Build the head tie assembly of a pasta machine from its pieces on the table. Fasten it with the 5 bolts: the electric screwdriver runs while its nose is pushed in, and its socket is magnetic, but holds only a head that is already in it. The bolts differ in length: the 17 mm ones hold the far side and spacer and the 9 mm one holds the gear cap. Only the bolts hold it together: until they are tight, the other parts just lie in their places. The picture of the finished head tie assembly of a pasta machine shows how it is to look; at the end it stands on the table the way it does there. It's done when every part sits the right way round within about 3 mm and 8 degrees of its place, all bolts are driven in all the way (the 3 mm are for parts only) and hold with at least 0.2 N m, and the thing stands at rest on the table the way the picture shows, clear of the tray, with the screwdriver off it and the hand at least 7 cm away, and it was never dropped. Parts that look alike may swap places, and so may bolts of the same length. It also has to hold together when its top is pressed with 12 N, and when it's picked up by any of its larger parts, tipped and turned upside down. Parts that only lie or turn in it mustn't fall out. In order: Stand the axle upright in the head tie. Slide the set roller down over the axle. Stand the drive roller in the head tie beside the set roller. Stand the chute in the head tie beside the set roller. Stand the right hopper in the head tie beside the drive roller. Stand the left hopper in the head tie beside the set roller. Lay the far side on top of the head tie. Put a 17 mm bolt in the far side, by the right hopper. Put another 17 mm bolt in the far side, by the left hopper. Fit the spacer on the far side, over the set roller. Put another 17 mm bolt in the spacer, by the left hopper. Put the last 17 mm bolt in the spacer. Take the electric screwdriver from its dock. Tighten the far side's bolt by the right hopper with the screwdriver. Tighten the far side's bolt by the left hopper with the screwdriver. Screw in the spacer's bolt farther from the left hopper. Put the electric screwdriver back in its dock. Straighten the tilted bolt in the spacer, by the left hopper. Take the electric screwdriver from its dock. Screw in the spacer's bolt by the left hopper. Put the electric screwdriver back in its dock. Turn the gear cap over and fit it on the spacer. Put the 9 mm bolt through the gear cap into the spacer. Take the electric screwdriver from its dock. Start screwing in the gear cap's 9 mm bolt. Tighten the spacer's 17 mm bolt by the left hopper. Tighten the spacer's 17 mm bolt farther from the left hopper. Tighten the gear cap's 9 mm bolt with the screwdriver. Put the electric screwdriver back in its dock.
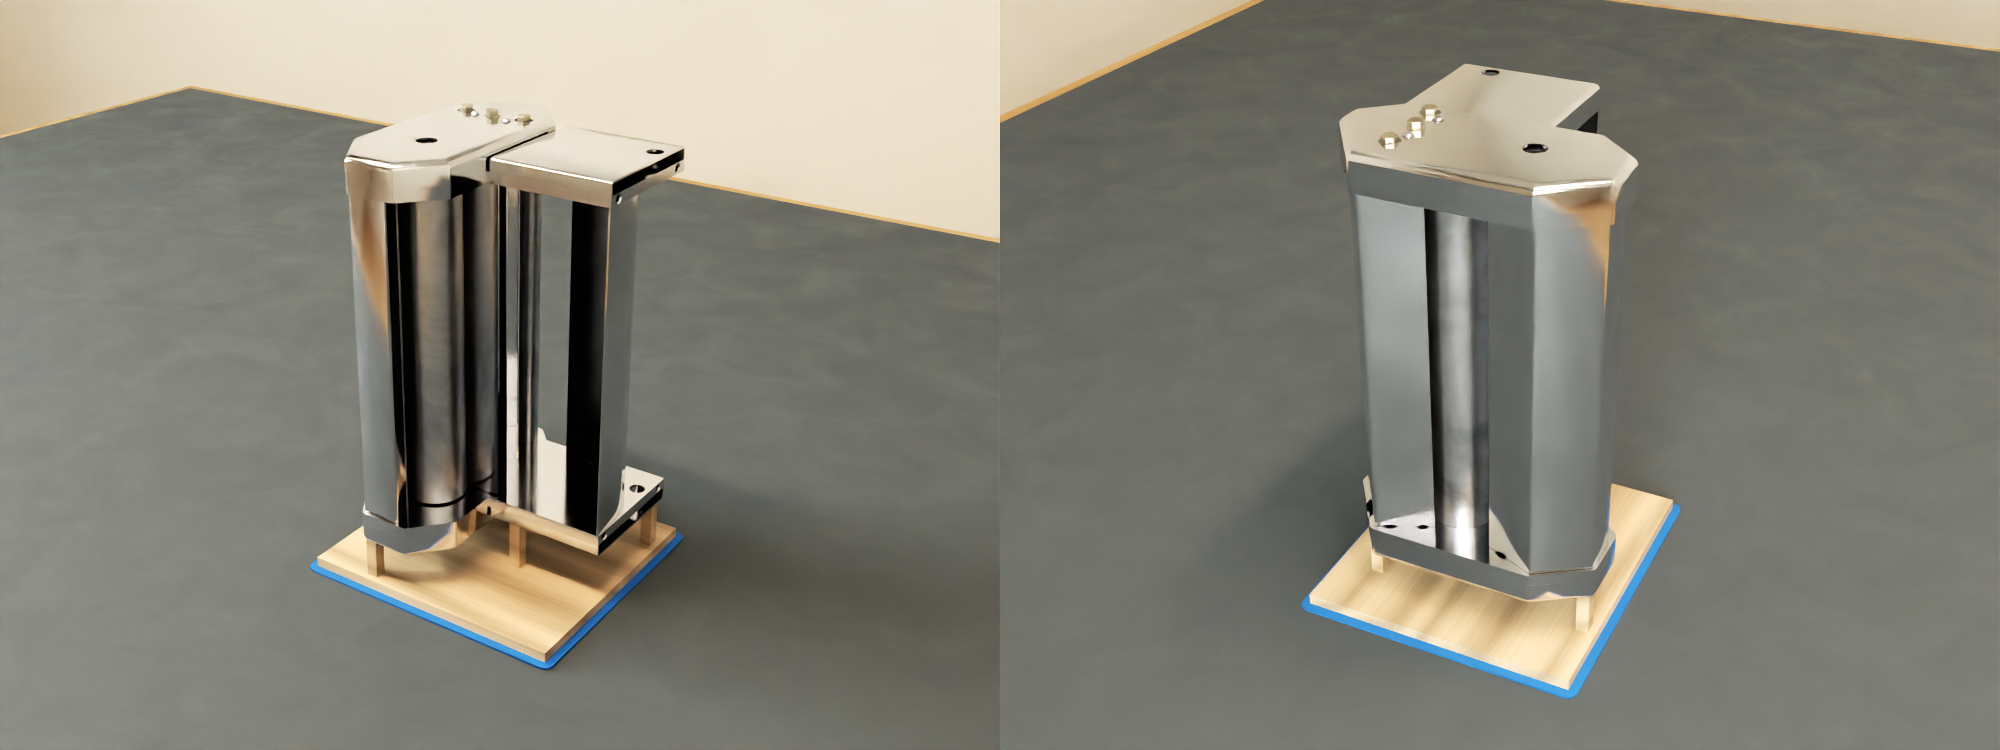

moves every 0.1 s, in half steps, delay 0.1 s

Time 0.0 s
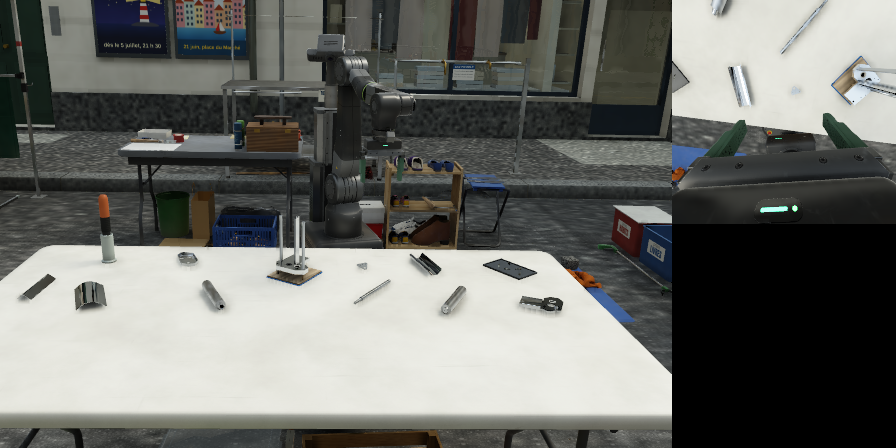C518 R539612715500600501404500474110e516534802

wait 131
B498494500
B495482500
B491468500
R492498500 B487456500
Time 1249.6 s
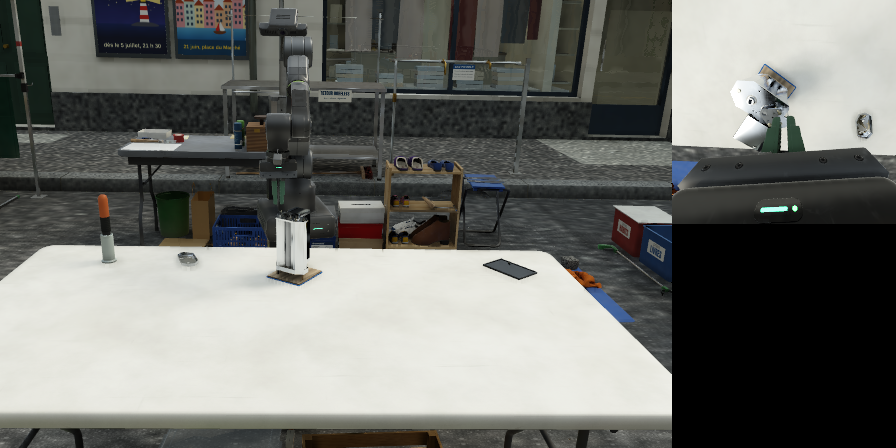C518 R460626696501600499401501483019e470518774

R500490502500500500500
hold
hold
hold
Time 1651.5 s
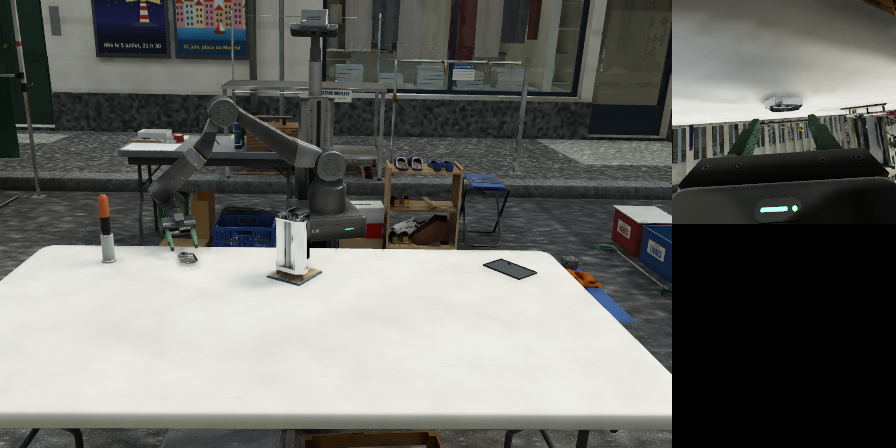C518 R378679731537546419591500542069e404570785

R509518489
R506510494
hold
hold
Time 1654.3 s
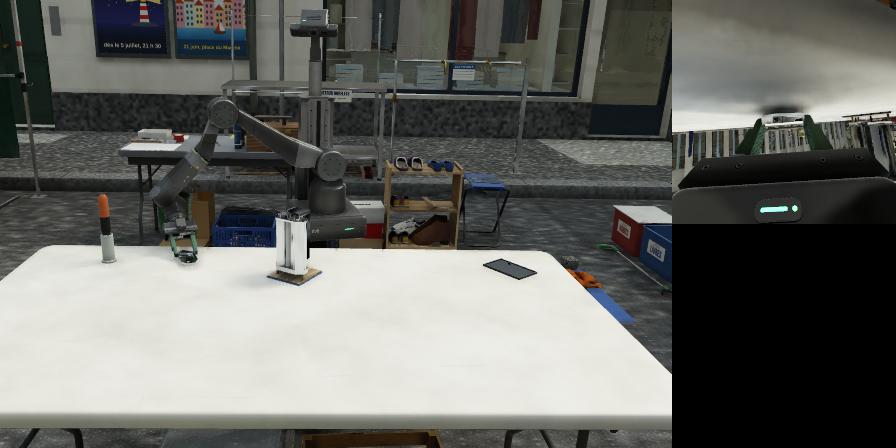C518 R379681729536552422591500542055e406569782

R504470498527500514500
R504470498531500516500
R504472498533500516500
R504476496535500514500
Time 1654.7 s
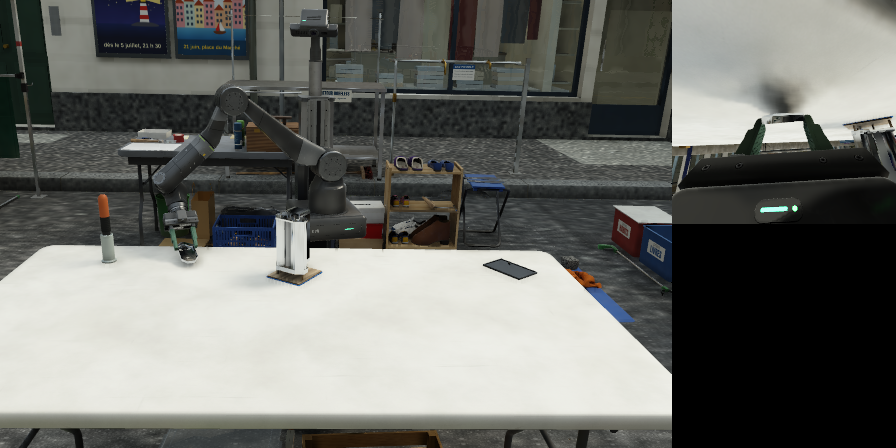C518 R380676728530569434591501542055e415557778

R504478496535500516500
R504480496533500516500
R502480496533500516500
R502480496533500516500
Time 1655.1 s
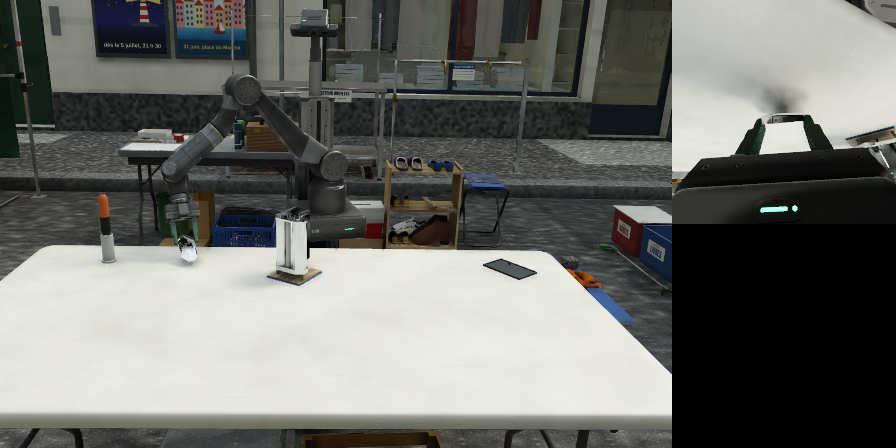C518 R380671728521587455591500542055e426548772

R504482496535500516500
R506484496535500516500
R506486496533500516500
R504486496533500516500
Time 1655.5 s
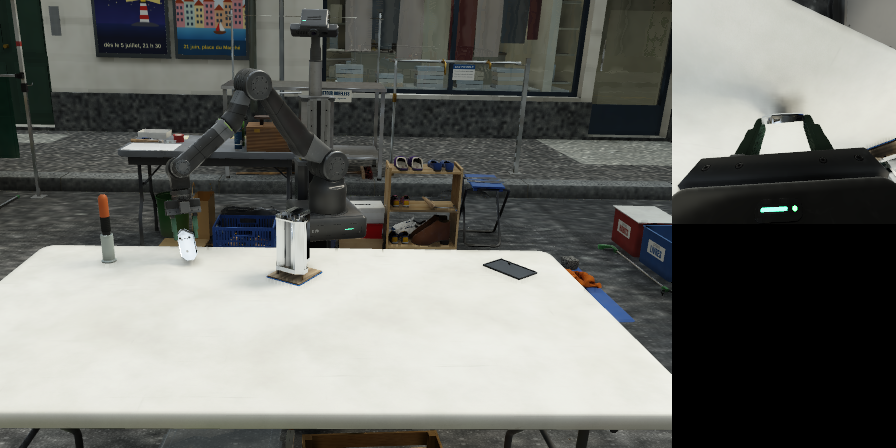C518 R381668727510597479591499542055e435544765

R504488496533500516500
R504492496533498516500
R506492496535498516500
R504492496535500516500
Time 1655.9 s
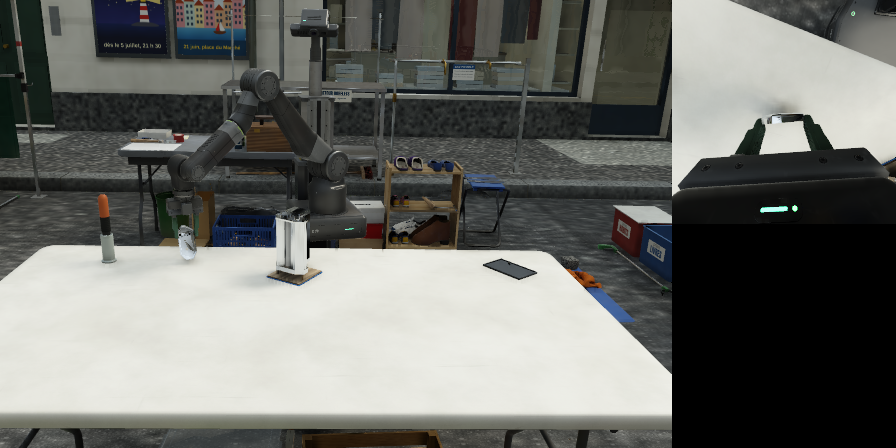C518 R381665726499600504591500542055e441544758

R504494496533500516500
R504498496533500516500
R504498496533500518500
R504498498533500516500
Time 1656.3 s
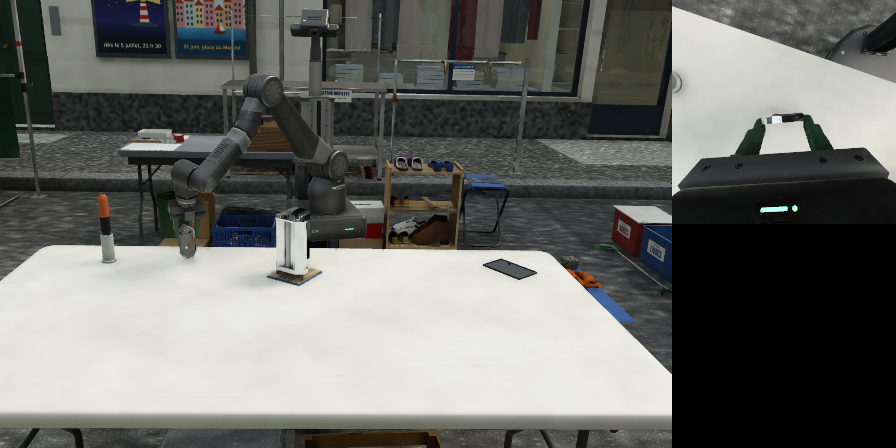C518 R382664724486594532591499542055e445549747

R504498498533500516500
R504500498533500516500
R504504498533500516500
R504508498531500516500
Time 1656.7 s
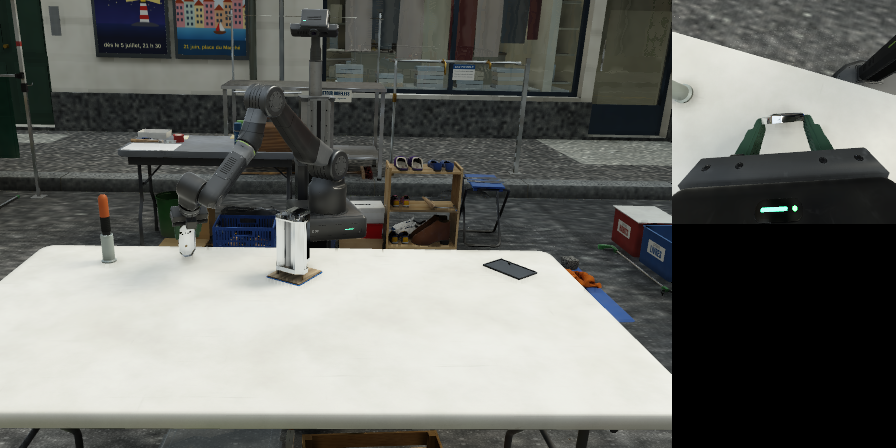C518 R382664724476582552591500542055e447555740

R502514498529500514500
R502514498527500512500
R502512502523500511500
R502508502516500507500
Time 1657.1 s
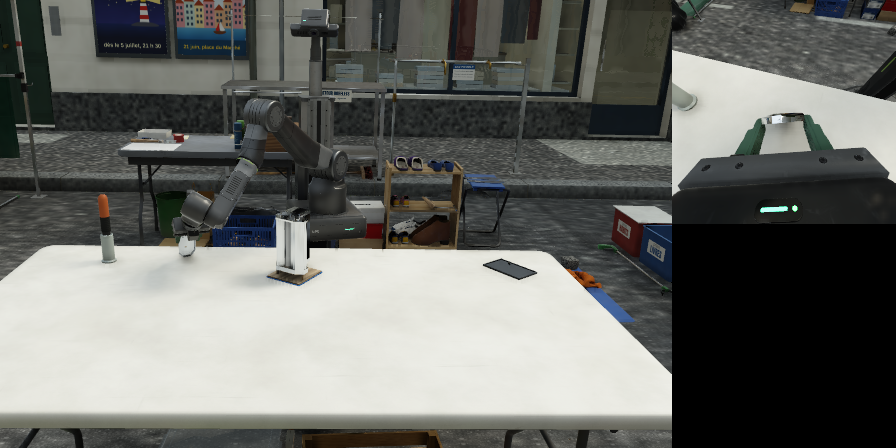C518 R382667723469566568591500542055e447566732

R502506500512500505500
hold
hold
hold
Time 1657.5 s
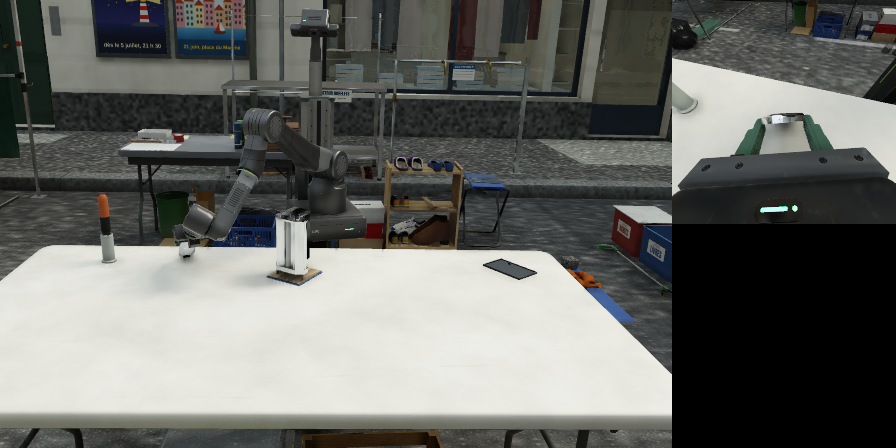C518 R383669722466558574591499542055e447572728

hold
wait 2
R502498502500500500508
R504504498498500500500
R507510492494500498500
